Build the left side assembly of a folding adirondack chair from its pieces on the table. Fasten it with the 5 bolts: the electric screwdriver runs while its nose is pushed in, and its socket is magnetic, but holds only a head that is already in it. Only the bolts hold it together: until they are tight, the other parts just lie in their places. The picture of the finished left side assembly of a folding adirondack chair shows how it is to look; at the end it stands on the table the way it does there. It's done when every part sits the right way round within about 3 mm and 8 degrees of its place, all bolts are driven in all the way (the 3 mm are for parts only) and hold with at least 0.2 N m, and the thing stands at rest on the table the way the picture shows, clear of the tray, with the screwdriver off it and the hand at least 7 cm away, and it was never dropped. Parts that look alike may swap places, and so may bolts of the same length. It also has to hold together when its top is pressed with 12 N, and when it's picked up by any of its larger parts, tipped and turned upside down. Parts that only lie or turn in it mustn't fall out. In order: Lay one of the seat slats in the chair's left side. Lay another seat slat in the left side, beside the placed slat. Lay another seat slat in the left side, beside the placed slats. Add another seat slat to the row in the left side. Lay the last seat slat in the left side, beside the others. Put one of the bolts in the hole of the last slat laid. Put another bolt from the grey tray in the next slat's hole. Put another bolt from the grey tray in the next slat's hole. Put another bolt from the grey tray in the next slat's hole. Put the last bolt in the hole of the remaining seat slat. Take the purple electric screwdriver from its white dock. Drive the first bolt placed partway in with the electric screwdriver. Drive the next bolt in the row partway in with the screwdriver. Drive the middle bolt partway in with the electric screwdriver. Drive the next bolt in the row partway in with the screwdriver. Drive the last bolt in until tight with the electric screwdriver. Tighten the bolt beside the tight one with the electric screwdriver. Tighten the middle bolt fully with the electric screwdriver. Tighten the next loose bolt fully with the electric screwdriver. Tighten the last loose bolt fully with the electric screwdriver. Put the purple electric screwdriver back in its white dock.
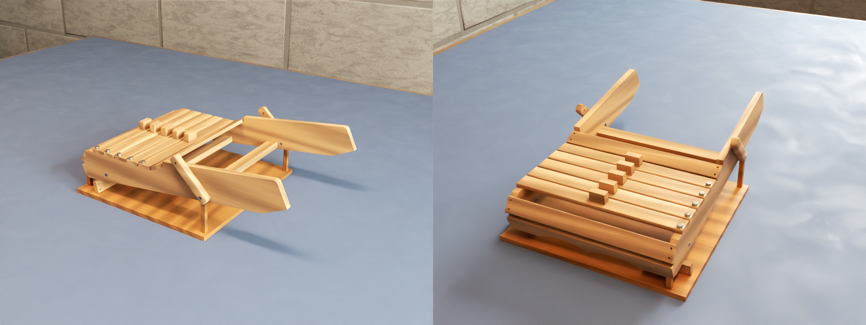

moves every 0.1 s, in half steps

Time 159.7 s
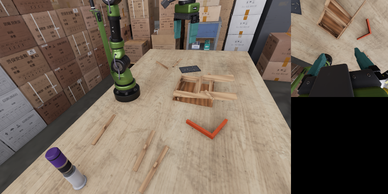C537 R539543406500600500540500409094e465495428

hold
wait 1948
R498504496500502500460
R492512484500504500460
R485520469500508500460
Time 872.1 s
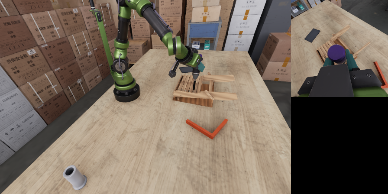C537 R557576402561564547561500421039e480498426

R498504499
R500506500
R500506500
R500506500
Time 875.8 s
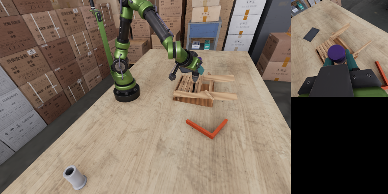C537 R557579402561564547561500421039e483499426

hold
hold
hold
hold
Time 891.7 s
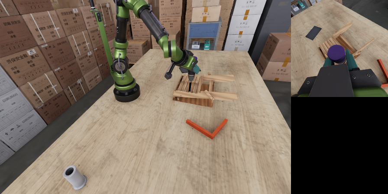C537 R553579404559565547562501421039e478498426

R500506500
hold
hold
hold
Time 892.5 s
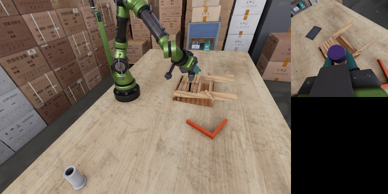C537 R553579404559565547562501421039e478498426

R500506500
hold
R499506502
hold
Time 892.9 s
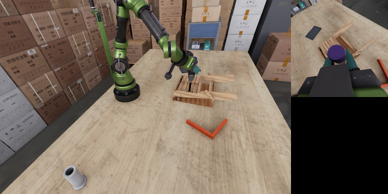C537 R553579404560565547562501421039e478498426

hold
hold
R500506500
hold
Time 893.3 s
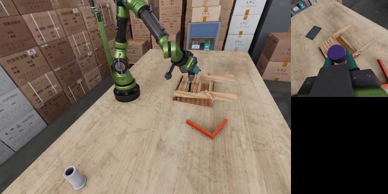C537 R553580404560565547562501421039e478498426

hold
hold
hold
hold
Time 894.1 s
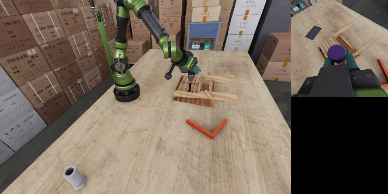C537 R553580404559565547562501421039e478498426

hold
hold
hold
hold
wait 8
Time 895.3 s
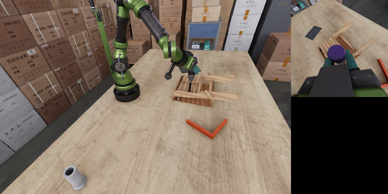C537 R553580404560565547562501421039e478498426

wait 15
R500504500
R504504498499500504500
R510504497500500510500
R514506498500500517500e530508510
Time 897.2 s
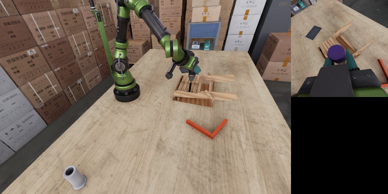C537 R554580403557567548562503421039e479498426

R518506499500500520500
R521508498500500524500
R524510498503500527500
R524512498502500528500
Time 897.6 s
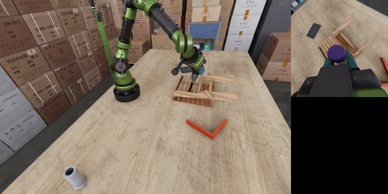C537 R559580403545575549561515422039e488501427

R523512499503500527500
R521512498501502526500
R518512499502502521500
R513510499501500518500
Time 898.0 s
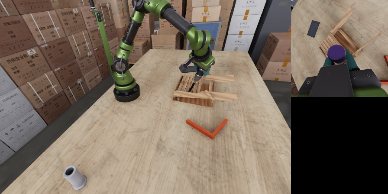C537 R564582402531581550557526422039e498506428

R508506499501500513500
R504502498501502508500
R501498498
R500492500500500503500
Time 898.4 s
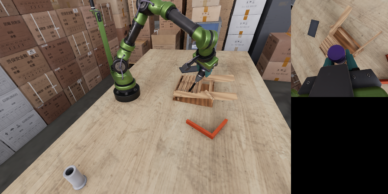C537 R565583402527582550555530422039e501508427

R497486500500500500500
R494482501499500494500
R484478501499500484500
R473474503498500479500
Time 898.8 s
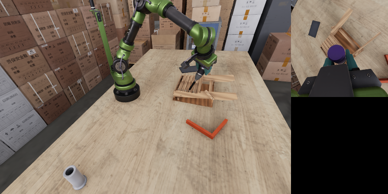C537 R563579403531581550556527422039e497505428

R465476507497500473500
R460482508497498470500
R458486507497498470500
R461488506497500473500
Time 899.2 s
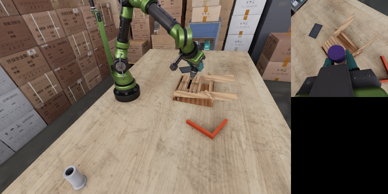C537 R555576404548574548561512421039e480498427

R465490507499500477500
R471494506499500482500
R478498504498500489500
R486500502499500492500
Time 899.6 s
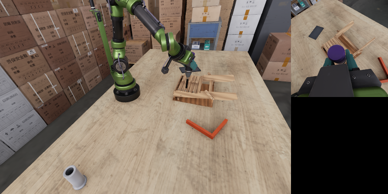C537 R549574405558567547562502421039e469496426

hold
R498500499
R498500499
R498500499
R498500499501500498500
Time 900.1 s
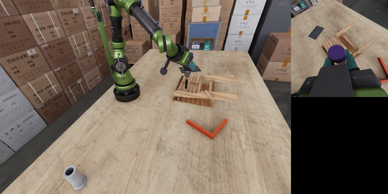C537 R548575405559566547562501421039e468496426

hold
hold
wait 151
R500500500
R500502500
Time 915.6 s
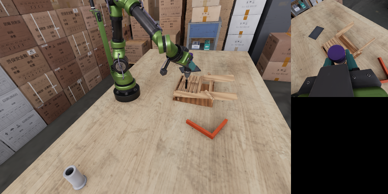C537 R548575405559565547562501421039e468496426

R500506497
R500506497
R500504500
R502504501
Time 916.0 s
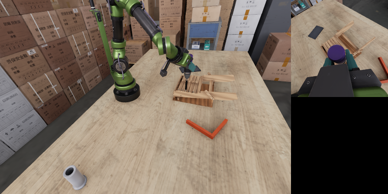C537 R548576405559565547562501421039e469496426

R500504500
R498504499
R498504499
R500504500
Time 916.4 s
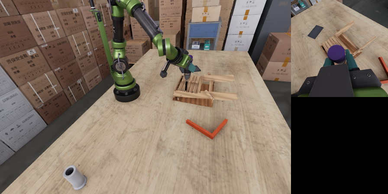C537 R548578405559565547562501421039e471496426

R500504500
R499504502
R499506502
R499508502
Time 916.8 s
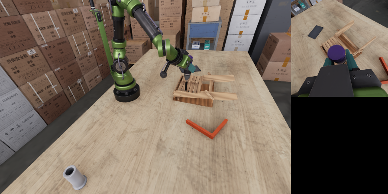C537 R548578405560565547562501421039e471496426

R500510500
R500510500
R499508502
hold
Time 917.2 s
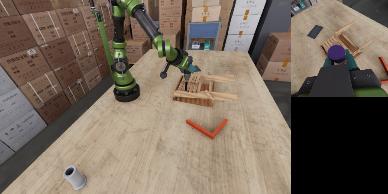C537 R548579405560565547561501421039e472496426

R499508504
R502508504
hold
hold
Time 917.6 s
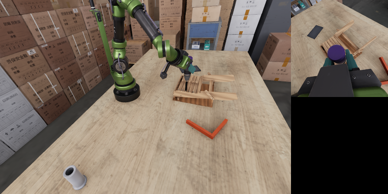C537 R548579405560565547562501421038e472496426

R499508502
hold
hold
hold
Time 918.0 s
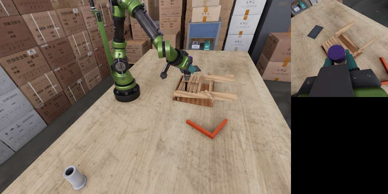C537 R548579405560565547561501421039e472497426

hold
R499508502
hold
hold
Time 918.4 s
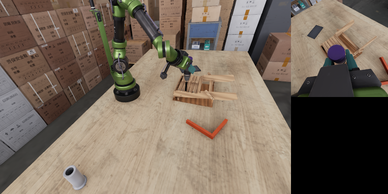C537 R548579405560565547561501421039e472497426

hold
hold
hold
hold
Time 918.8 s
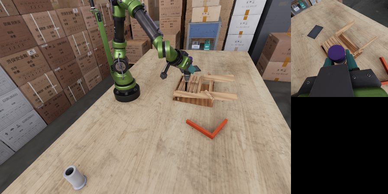C537 R548579406560565547561501421039e472497426

R500506500
hold
hold
hold
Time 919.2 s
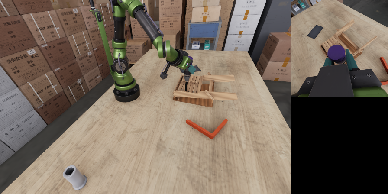C537 R548579405560565547562501421039e473497426

hold
R499508502
hold
hold
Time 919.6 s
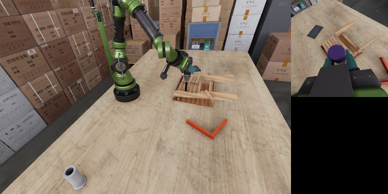C537 R548580405560565547561501421039e473497426

hold
hold
hold
hold
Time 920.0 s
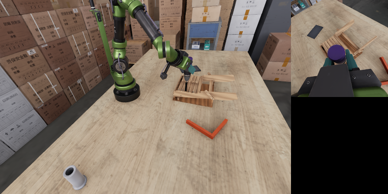C537 R548580406560565547561501421039e473497426

hold
hold
hold
hold
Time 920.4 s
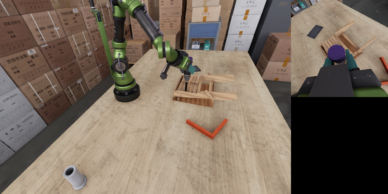C537 R548580406560565547561501421039e473497426

hold
hold
hold
hold
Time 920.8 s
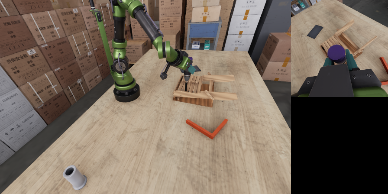C537 R548580406560565547561501421039e473497426

hold
hold
hold
hold
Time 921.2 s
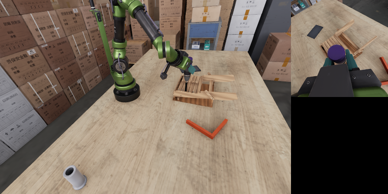C537 R548580406560565547562501421039e473497426

hold
hold
hold
hold
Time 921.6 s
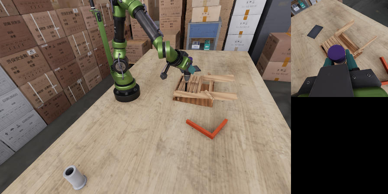C537 R548580406560565547561501421039e473497426

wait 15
R500504500499500502500
R504504498499500504500
R508504499500500510500
R513506499499500514500
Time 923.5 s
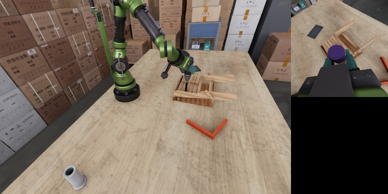C537 R549580405558566548561503421039e474497426

R517508497500500520500
R520508497501500523500
R522508496501500526500e555516513
R525510496502500528500
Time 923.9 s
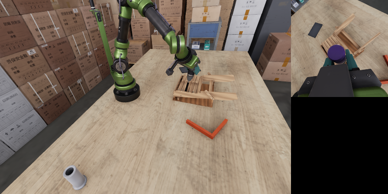C537 R554580405547574549560514421039e483499428

R527512497502500528500
R524512498501500526500
R520510497502500521500
R515510496501500518500
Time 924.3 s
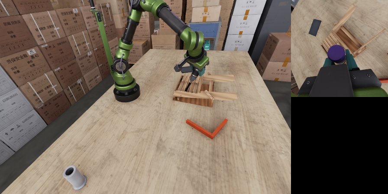C537 R559582404532580551557527422039e494504429

R511506498501500513500
R506502499500500507500
R501498498499500504500
R498492499
